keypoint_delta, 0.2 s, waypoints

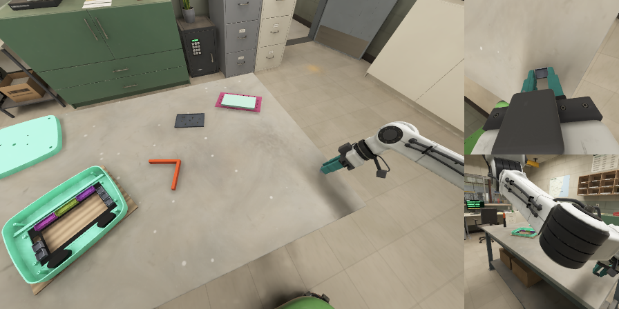R 371 544 303, -49 87 1, 60 33 73, 26. Base. Head -20 56. Camera 1349, 0 83 56, 100 0 0

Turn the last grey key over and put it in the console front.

R509509482495497535478482526
